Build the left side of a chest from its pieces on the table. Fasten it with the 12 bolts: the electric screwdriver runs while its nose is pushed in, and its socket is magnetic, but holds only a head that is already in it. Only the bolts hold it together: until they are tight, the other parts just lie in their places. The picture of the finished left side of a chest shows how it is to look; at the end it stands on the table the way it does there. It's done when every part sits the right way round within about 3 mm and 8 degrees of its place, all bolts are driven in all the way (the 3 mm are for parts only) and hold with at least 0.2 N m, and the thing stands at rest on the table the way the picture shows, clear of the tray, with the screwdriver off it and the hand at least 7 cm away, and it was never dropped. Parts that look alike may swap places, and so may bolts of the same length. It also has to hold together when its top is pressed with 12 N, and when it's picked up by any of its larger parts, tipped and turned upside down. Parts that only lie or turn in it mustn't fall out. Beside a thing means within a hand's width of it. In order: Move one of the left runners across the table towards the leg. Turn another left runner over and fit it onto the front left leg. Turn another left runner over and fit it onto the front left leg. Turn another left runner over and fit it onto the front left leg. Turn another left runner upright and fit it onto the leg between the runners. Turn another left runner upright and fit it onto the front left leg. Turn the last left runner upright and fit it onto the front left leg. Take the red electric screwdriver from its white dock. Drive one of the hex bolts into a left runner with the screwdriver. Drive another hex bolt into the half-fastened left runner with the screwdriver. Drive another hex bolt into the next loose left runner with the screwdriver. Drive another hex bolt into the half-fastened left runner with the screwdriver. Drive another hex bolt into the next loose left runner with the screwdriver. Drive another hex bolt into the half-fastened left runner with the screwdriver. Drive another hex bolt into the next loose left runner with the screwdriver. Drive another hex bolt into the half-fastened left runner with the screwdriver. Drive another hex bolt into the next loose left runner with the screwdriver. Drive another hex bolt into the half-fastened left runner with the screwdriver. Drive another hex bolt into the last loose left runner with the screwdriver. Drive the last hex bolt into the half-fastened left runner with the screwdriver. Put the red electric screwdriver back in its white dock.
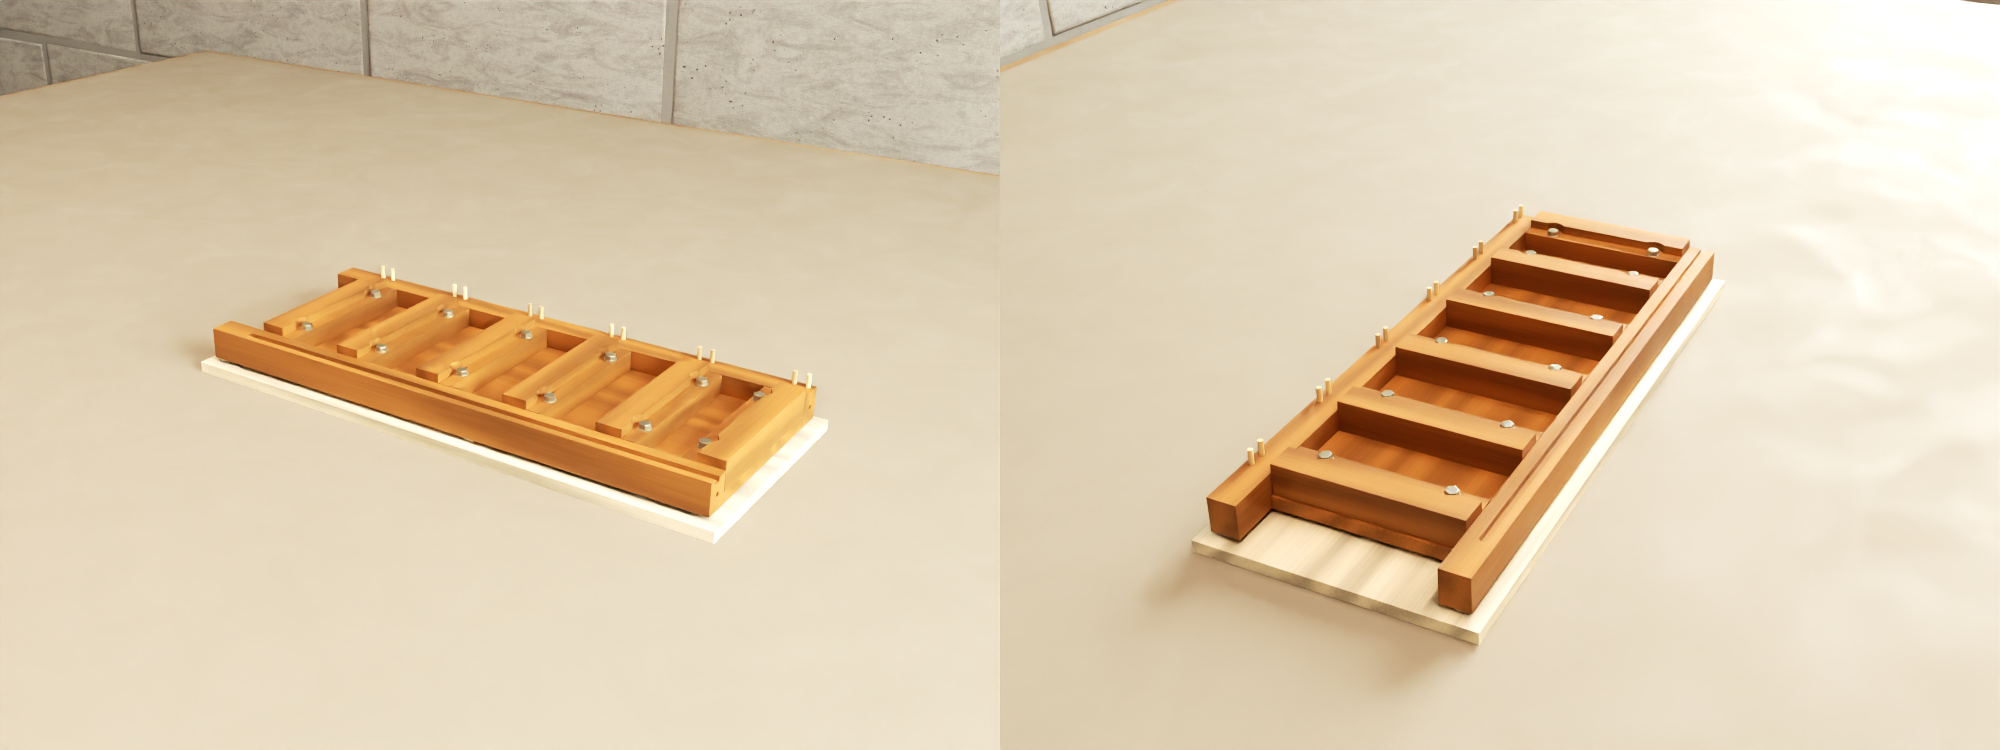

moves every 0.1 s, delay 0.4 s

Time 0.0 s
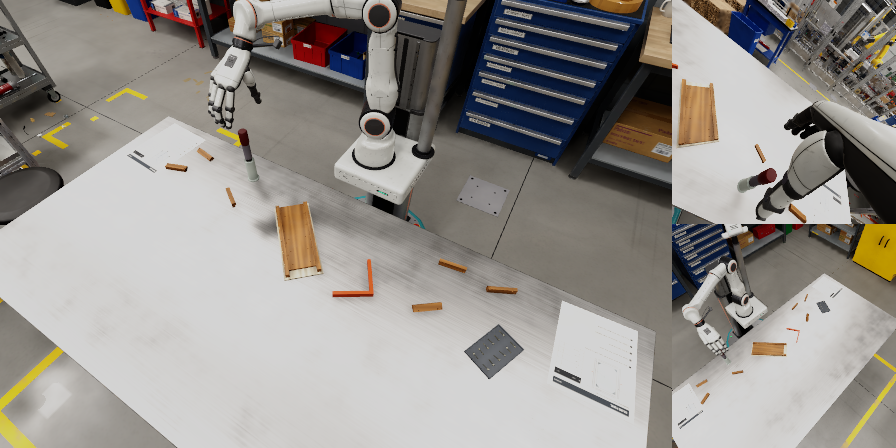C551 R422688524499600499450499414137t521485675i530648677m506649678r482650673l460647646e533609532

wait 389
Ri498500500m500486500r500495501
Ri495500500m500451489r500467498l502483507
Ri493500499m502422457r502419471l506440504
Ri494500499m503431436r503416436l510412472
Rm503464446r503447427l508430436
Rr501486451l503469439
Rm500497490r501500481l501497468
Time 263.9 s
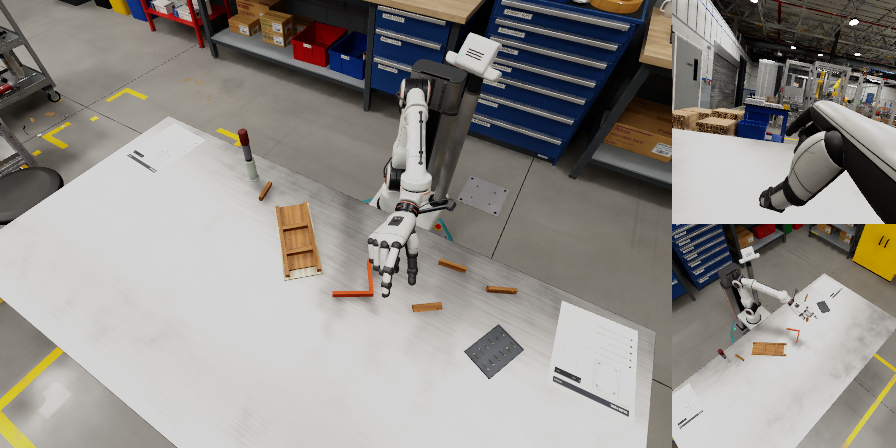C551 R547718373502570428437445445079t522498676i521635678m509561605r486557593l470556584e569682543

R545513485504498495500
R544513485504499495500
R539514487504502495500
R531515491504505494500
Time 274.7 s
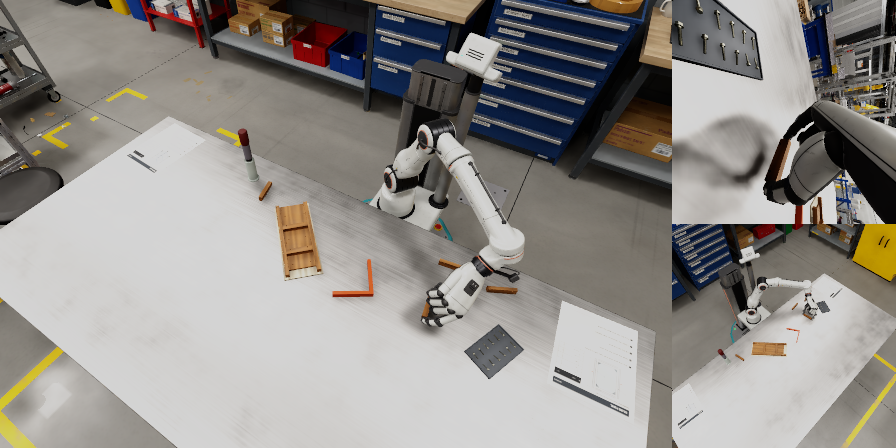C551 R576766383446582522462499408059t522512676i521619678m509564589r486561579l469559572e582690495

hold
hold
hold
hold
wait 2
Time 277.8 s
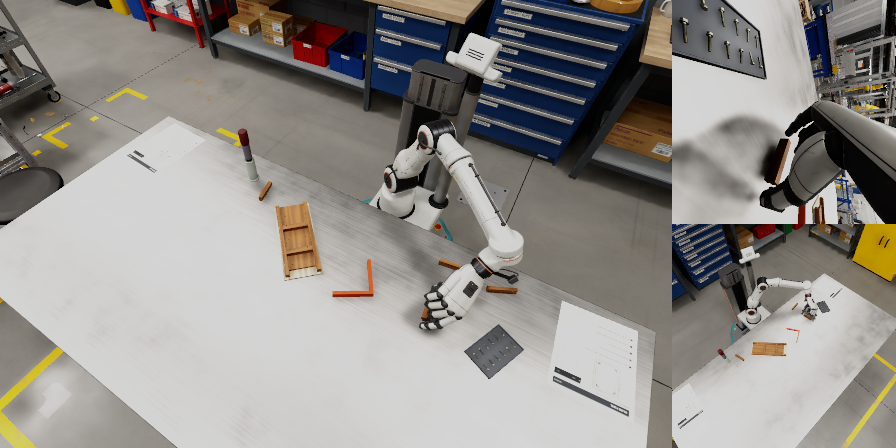C551 R576767383446582522462500408079t521498676i521634678m509562605r486557591l470556583e582690495

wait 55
R499493501
R499485501500500499500
R499480502498500495500t500499500i501501500
R497481502496500490500
R495485502494500487500i500501500
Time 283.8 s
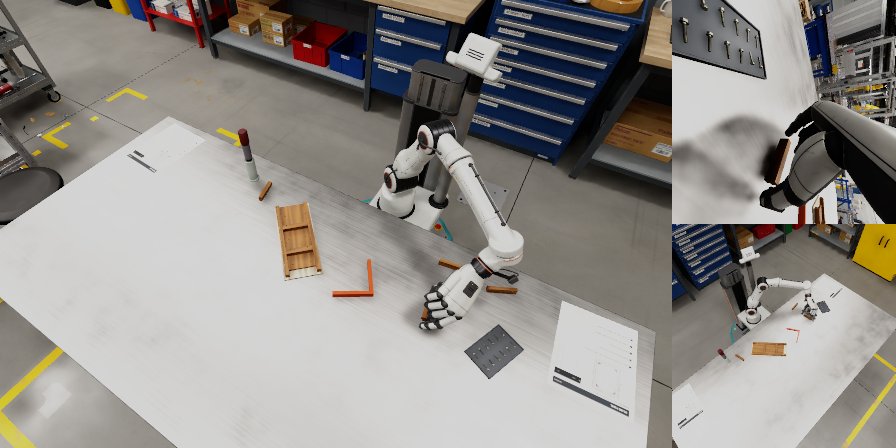C551 R576767383446582522462500408079t521498676i521634678m509562605r486557594l469555584e582690495

R494491502493500485500
R494495503493500484500
R495496503493500483500
R495496503493500483500
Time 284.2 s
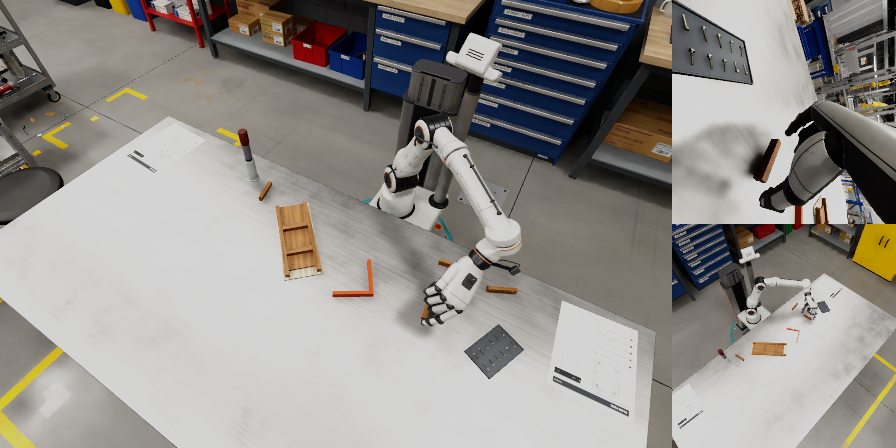C551 R576760384455587518462500408080t521497676i522635678m509562605r486557594l469555584e579688499

R494495504493500483500
R494496504493500484500
R494496503493501484500
R494497503493501483500
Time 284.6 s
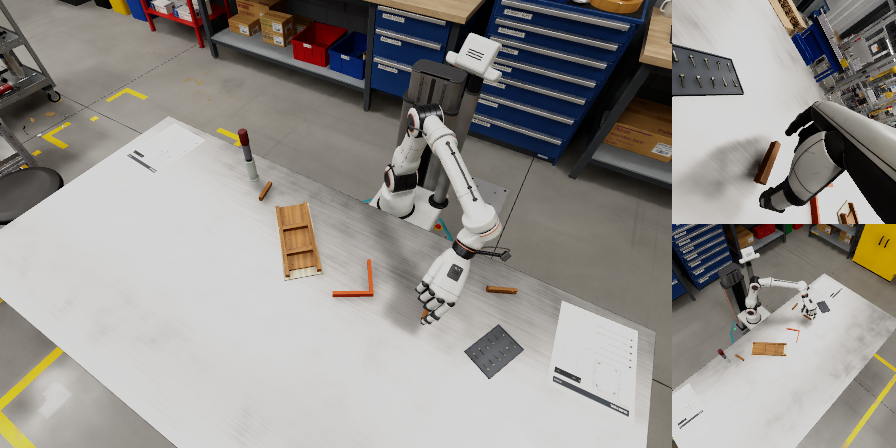C551 R576759384477597509462499408080t521497676i521635678m509562605r486557594l469555584e574685508

R494497503493500483500
R494498504492500483500
R494498504492500484500
R494499503493500484500
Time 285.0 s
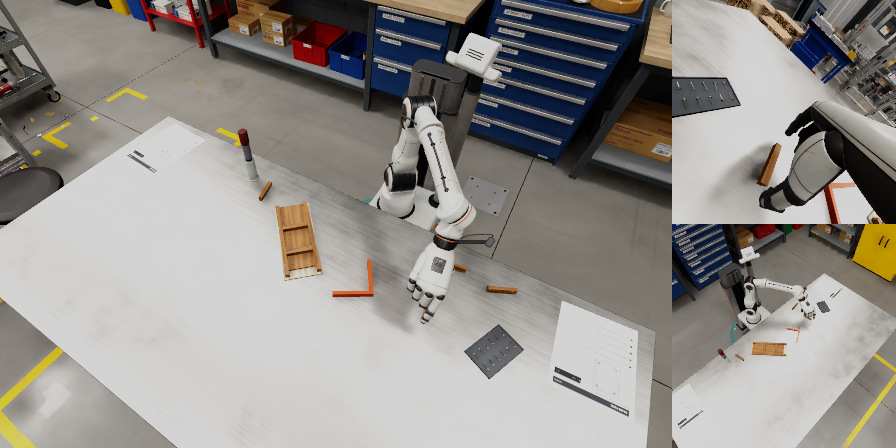C551 R575757384501600499461499408080t521497676i521635678m509562605r486557594l469555584e569682517

R494499502494501483500
R493499503493501483500
R494499503493500484500
R495499502494500486500
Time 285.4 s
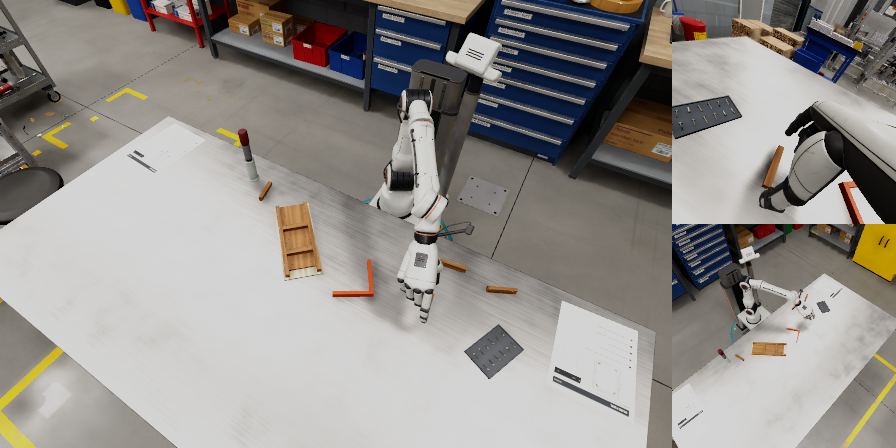C551 R575756384529595487462499408080t521497676i521635678m509562605r486557594l469555584e567681527

R496500502495501488500
R497501502496501492500
R498504502498500495500
R500505501499500497500
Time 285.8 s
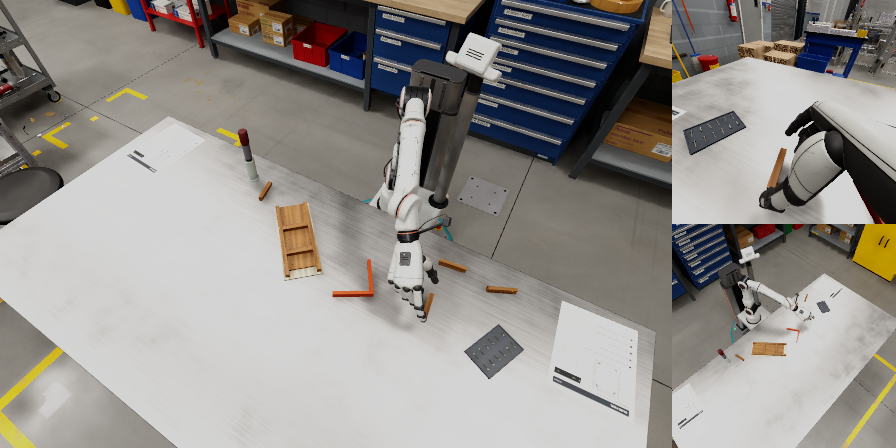C551 R574755385548585479461499408080t521497676i521635678m509562605r486557594l469555584e567681529

R500507501499500498500
R499504501
R499501501
hold
